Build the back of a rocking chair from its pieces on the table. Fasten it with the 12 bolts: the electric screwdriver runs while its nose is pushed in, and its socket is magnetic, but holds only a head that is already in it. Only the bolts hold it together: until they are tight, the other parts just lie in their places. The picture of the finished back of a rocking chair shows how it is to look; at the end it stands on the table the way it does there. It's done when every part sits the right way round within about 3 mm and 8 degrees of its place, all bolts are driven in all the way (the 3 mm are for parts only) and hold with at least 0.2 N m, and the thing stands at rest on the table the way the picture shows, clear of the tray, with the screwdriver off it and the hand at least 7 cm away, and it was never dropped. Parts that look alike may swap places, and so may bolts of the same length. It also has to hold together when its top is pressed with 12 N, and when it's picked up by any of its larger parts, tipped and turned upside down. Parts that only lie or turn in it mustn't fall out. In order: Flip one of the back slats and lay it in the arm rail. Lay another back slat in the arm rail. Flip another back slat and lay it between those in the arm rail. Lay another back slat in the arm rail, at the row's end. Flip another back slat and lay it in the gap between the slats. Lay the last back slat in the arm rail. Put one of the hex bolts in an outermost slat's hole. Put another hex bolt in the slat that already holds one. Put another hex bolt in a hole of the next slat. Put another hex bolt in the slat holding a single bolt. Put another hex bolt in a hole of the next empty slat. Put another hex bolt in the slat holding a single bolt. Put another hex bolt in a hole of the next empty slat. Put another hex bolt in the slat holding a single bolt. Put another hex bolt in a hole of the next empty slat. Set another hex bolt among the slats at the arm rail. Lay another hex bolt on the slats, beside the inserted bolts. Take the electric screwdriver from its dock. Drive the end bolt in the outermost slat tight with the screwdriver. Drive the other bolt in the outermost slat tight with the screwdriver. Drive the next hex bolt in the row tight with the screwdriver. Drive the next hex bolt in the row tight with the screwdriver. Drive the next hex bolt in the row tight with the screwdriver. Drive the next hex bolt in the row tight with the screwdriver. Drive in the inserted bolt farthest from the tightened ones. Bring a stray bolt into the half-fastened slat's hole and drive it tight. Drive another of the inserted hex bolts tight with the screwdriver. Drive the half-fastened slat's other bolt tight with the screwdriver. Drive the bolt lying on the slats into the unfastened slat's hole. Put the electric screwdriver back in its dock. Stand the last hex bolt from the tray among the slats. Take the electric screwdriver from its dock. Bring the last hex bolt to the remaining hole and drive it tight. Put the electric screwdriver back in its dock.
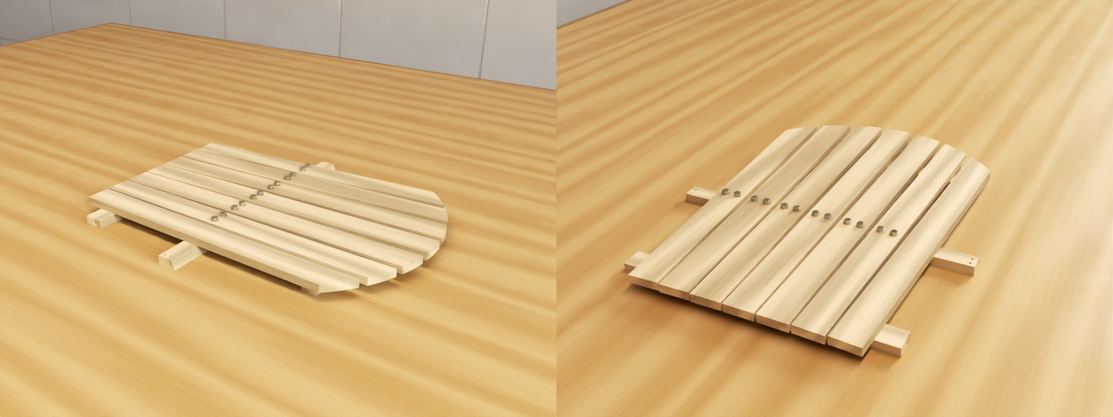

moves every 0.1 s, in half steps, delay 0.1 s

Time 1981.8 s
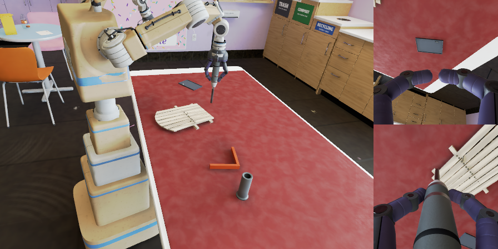C534 R541619535501600500403501526026t500481645i500523646e506539491 L460603634537591520424517563007t500512630i500488631e390528646

B506535512
B504520507
hold
hold
hold
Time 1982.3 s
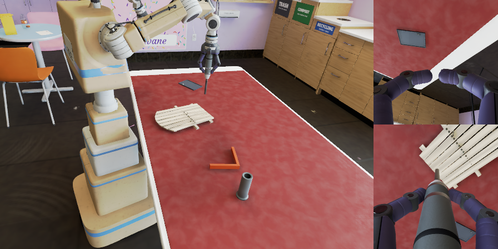C534 R535619555501600500403501522026t500481645i500523646e503539509 L451602651536591521422517561007t500512630i500488631e381528660

hold
hold
hold
hold
hold
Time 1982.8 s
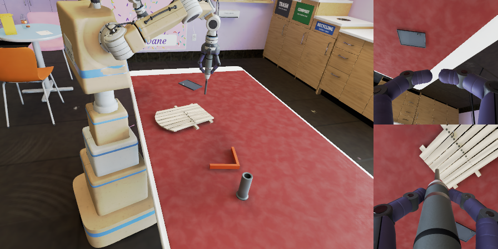C534 R535619555501600500403501522026t500481645i500523646e502539509 L451602651536591521422517560007t500512630i500488631e381528660

hold
hold
hold
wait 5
R495498495500502500500
R491504485500510500500
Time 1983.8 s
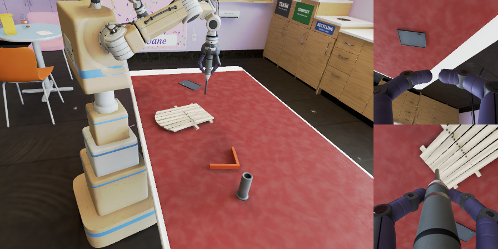C534 R535619554501600500403501523026t500481645i500523646e502539509 L451602650536591521422517561007t500512630i500488631e381528660

R486516474500522500500
R477530459500536500500
R470540447500548502500e527512443
R464546437500560502500
R463548435500564500500
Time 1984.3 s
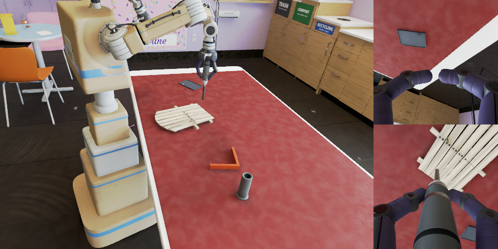C534 R532624548501600500409501542026t500481645i500523646e507541499 L451602650536591521422517561007t500512630i500488631e381528660

R463552435500562500500
R467548442500552502500
R474550454500542502500
R483544471500528502500
R489532485
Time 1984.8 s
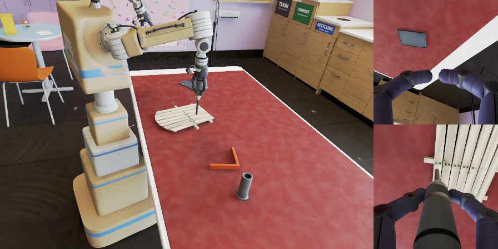C534 R523640532501600499444501583026t500481645i500523646e513550483 L452602650536591521422517561007t500512630i500488631e381528660

R495518495500504500500e500508506
R498506500
hold
hold
hold
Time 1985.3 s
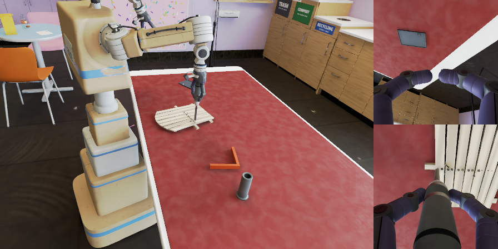C534 R522645530500600499450501587026t500481645i500523646e514553482 L452602650536591521422517561007t500512630i500488631e381529660

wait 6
Lt500504500i500497500
L502504492500506500500
L506514485500514502500i500497500
L514528470498526501500t500509500i500490500
L523540456497538503500t500502500i500497500
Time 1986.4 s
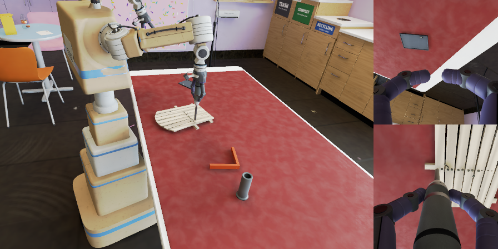C534 R522645530500600499450501586026t500481645i500523646e514553482 L453605648537591518427516566014t500516630i500485631e382529661

L531552444497548503500t500512501i500487500
L536560433496556501500t500504501i500498500
L539564429496560499500t500513501i500487501
L539566429497560495500t500505502i500491507e550542505
L537570427496562493500t500507502i500488506
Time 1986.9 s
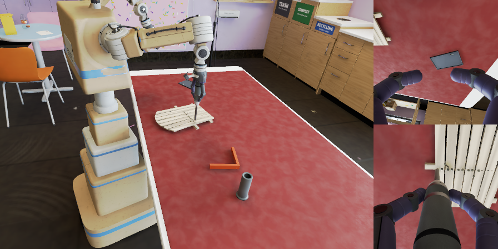C534 R522645530500600499450501586026t500481645i500523646e514553482 L462619634538592500460517590034t500526631i500476631e393538663

L535570428496562491500t500505504i500489509
L533570428495562486500t500508508i500490509
L534568430496560484500t500512510i500490506
L537570429496560483500t500513510i500489505e548566489
L539572427495560478500t500519506i500480503
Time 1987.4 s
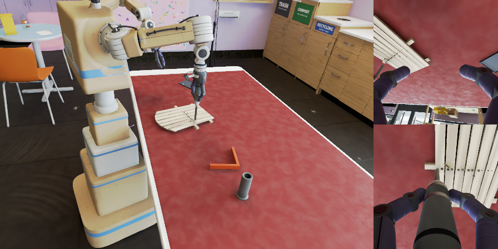C534 R522645530500600499450501586026t500481645i500523646e514553482 L473640612538588473521520596069t500542642i500456644e406552663

L539568429496558476500t500519503
L539568429496558474500
L539572429495556470500t500507500e548572465
L540570434494552467500
L536562439495548470500
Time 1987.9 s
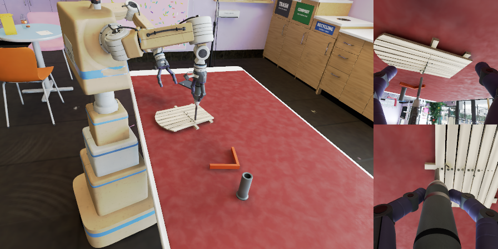C534 R523645530500600499450501586026t500481645i500523646e514553482 L484659592536579450570513570108t500563646i500438647e419570656

L530554446497542472500
L521540458498530477500
L513526472498520483500
L505512487498510491500
hold
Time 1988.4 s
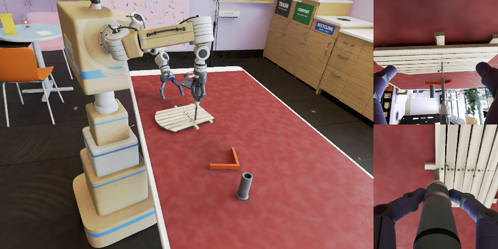C534 R523645530500600499450501586026t500481645i500523646e514553482 L490670581533571438588500547109t500563646i500438647e427585645

hold
hold
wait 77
R496486501 L495494505
R497470503 L489486512504498499500
R497474505498500500500 L482474522508496500500
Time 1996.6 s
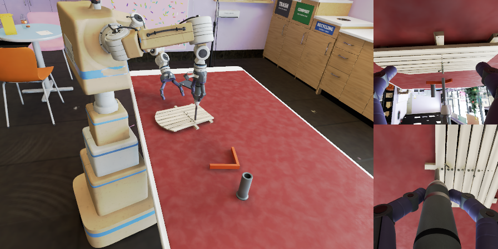C534 R522645530500600499450501586026t500481645i500523646e514553482 L491670581533570437589499546109t500563646i500438647e427585645

R497502503 L476458537514494502500
R498522501 L468444552518492501500
L463434563522492502500
L460428566524492502500
L457422572526490503500e457422532
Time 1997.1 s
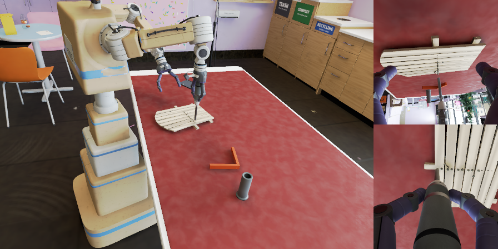C534 R523646531500600498450502586026t500481645i500523646e514553484 L484660592537578449586493551109t500563646i500438647e421571654

L456424567524490504500
L458424568524490504500
L458426568526490503500
R498496500 L456426567526490503500
L454424569526490503500
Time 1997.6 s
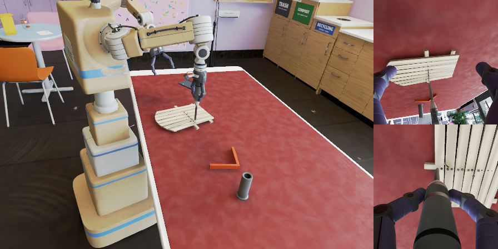C534 R522646531500600498450502586026t500481645i500523646e514553484 L475642609539587469581483556109t500563646i500438647e408551661

L456424569526490504500e452428494
L458424570526490504500
L457426572526490504500
L459428572526488503500
L461428571526488503500
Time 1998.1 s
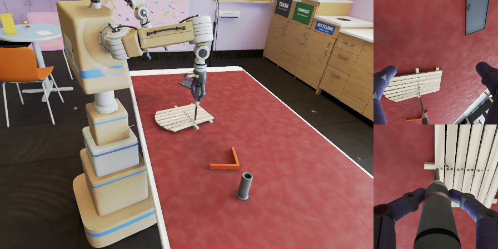C534 R523646531500600498450502586026t500481645i500523646e514553484 L462621630540592496576470558109t500563646i500438647e393534661

L462428567526490504500e460454479
L464438559524490504500e466470487
L469452548520492503500
L478466531514494503500
L485478519508496502500
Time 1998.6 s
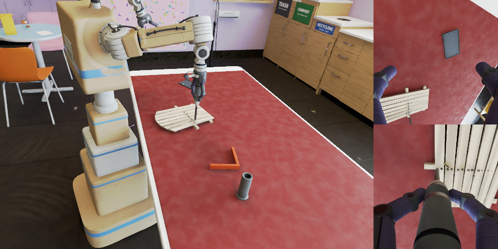C534 R522646531500600498450502586026t500481645i500523646e514553484 L453605647538591518571459557109t500563646i500438647e381526659

L492488506
hold
hold
hold
hold
hold
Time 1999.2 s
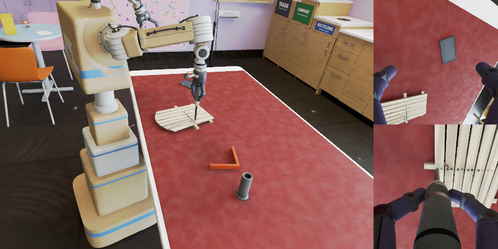C534 R522646531500600498450502586026t500481645i500523646e514553484 L452602650537590522571458557109t500563646i500438647e379525658

hold
L498498500
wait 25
R496502499
R496508501
R498510501
R498510500
R499510498
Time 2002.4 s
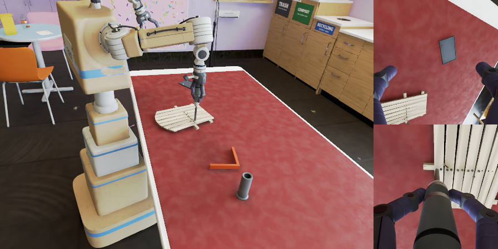C534 R522648531500600498450502586026t500481645i500523646e514554484 L452602650537590522571458557109t500563646i500438647e379525658

R499508498
R499506498i500462481
R498506500
R499506498
R499506498 L499498498
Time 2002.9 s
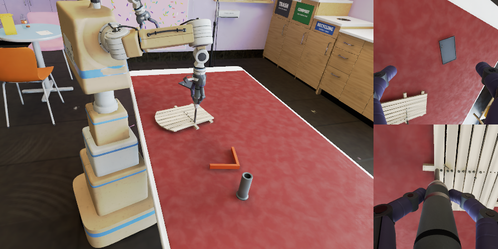C534 R522650531500600498450502586026t500481645i500523646e514556485 L452602650537590522571458557109t500563646i500438647e379525658

R499506498
R499508498t500525488
hold
R497506497
R497508497
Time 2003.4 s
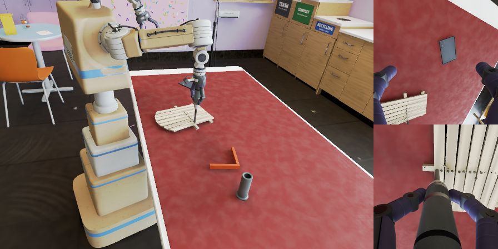C534 R522651531500600498450502586026t500481645i500523646e514557485 L451602650537590522571458557109t500563646i500438647e379525658

R499508498
R499508498
R499510498
hold
hold
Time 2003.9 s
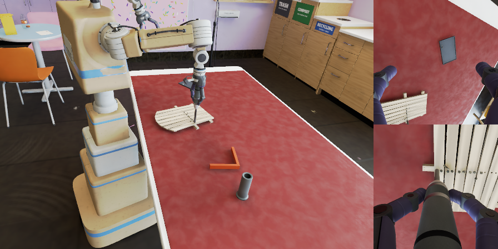C534 R522651531500600498450502586026t500481645i500523646e514557485 L451602650537590522571458557109t500563646i500438647e379525658

hold
hold
hold
R497510497
hold
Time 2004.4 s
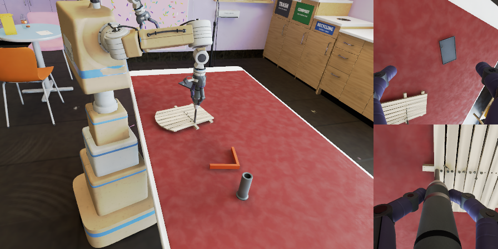C534 R522651531500600498450502586026t500481645i500523646e514557485 L451602650537590522571458557109t500563646i500438647e379525658

hold
hold
hold
hold
R499510498
